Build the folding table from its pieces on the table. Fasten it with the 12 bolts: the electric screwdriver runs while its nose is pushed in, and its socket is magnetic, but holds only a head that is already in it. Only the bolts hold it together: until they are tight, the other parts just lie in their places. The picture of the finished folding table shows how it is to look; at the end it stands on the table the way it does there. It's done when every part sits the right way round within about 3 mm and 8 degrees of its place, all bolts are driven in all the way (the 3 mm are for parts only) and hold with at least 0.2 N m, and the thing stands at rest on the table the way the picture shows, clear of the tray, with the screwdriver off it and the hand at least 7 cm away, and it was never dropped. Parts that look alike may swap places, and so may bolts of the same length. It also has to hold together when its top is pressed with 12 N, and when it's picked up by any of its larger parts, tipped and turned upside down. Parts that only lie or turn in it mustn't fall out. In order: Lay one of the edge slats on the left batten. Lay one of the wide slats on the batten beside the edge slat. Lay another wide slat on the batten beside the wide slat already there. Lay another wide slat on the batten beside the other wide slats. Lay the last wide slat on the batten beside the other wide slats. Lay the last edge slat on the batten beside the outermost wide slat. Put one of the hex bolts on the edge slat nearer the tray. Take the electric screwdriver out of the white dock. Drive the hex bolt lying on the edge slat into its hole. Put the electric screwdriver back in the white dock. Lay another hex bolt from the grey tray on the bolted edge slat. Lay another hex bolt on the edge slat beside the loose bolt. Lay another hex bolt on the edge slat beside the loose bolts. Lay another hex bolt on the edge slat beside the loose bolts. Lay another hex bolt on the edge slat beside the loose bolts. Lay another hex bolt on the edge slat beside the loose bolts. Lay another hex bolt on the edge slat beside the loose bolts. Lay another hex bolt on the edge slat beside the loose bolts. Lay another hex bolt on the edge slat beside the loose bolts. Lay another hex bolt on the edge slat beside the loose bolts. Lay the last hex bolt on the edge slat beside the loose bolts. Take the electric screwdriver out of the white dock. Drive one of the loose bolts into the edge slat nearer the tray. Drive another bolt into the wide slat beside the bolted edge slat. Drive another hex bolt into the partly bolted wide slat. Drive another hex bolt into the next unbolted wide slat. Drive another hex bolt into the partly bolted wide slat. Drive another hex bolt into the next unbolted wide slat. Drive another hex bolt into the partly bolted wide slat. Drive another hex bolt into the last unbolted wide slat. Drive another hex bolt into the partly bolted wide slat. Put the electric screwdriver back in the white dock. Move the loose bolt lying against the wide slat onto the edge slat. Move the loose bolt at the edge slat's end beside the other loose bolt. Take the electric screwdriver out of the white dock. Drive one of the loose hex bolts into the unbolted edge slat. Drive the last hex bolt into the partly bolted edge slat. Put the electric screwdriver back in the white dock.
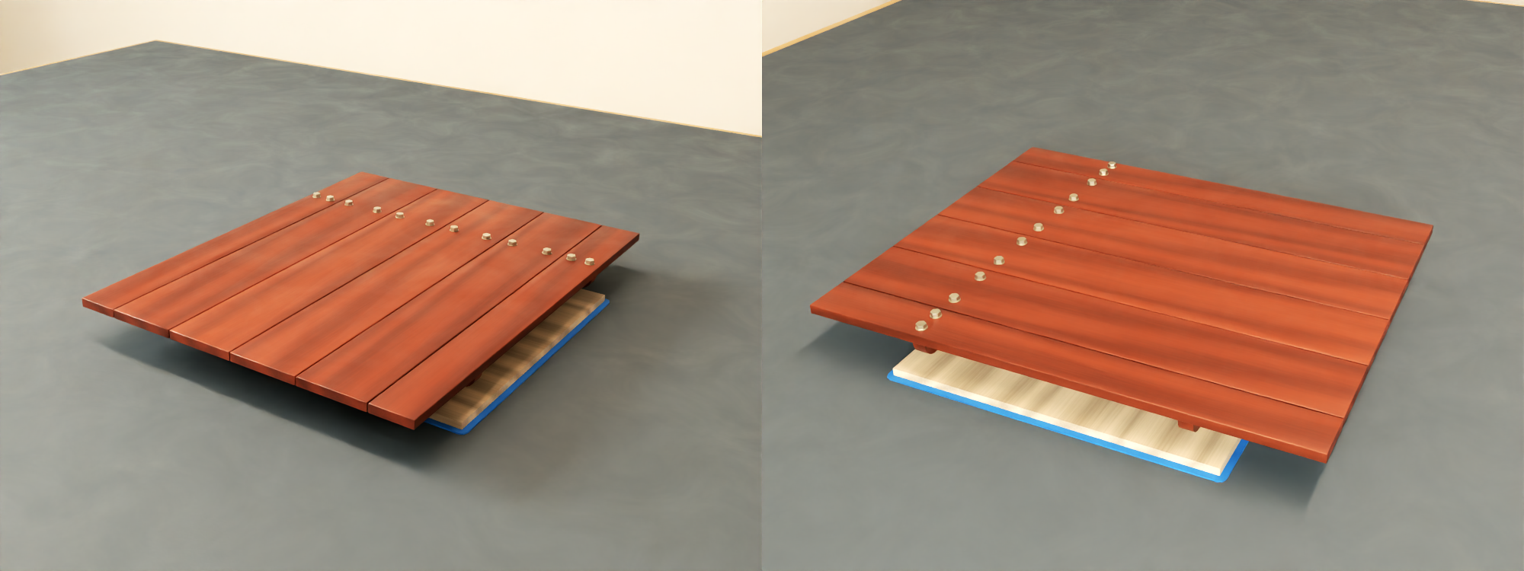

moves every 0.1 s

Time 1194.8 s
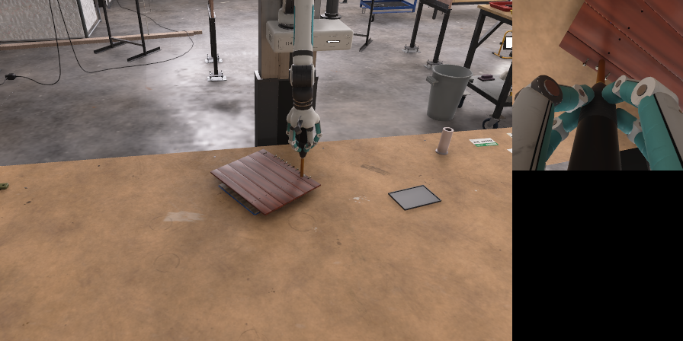C534 R538677542508600504464499593027t500480646i520494646m511520646r486517646l480493645e536536604

hold
Ri467510476
hold
hold
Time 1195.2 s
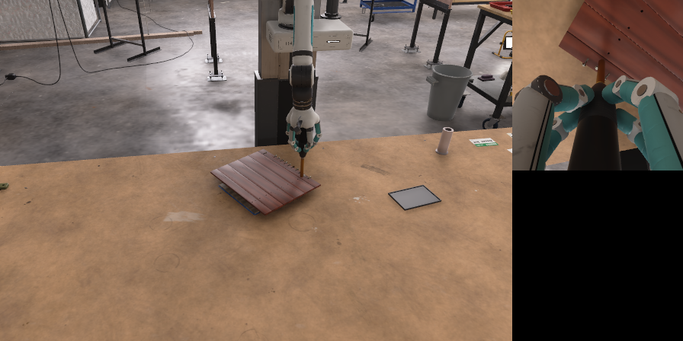C534 R538677542508600504464500593027t500480646i520494646m511520646r486517646l480493645e536536604

hold
hold
hold
hold
